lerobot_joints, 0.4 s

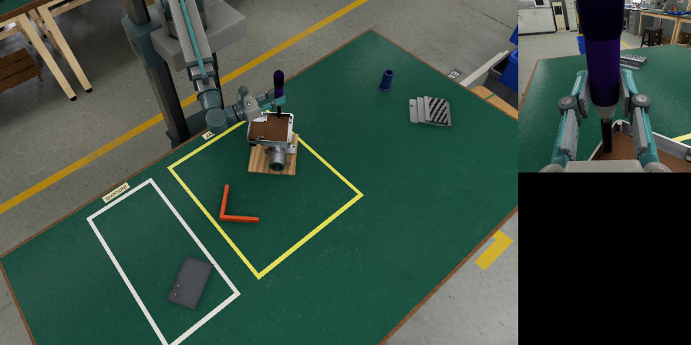R joints 21 73 28 27 91 -97 73, 566 41 228, 25 97 6, 97 -25 1, 29. Torso joints 635. Base. Camera 1283 -552 1185, -45 31 -84, 62 78 -5
{"j1.pos": 21.3, "j2.pos": 73.0, "j3.pos": 27.5, "j4.pos": 27.5, "j5.pos": 91.4, "j6.pos": -97.5, "j7.pos": 72.7, "grip.pos": 30, "t1.pos": 635.0, "forward.pos": 0.0, "left.pos": 0.0, "turn_left.pos": 0.0}

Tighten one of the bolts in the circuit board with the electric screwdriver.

{"j1.pos": 21.3, "j2.pos": 72.8, "j3.pos": 28.0, "j4.pos": 27.9, "j5.pos": 91.1, "j6.pos": -97.4, "j7.pos": 72.8, "grip.pos": 0, "t1.pos": 634.8, "forward.pos": 0.0, "left.pos": 0.0, "turn_left.pos": 0.0}
